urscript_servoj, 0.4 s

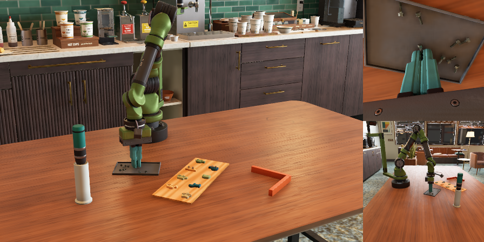R joints 34 28 -45 132 -133 -39 -48, 84 -294 15, 0 -1 -100, -76 -65 0, 3. Camera 664 -1599 605, -29 91 -30, 95 31 0
servoj([0.5915, 0.4897, -0.7832, 2.2985, -2.3187, -0.6720, -0.8379])
rq_move(247)

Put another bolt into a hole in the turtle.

servoj([0.5910, 0.4976, -0.7805, 2.2853, -2.3152, -0.6809, -0.8293])
rq_move(206)
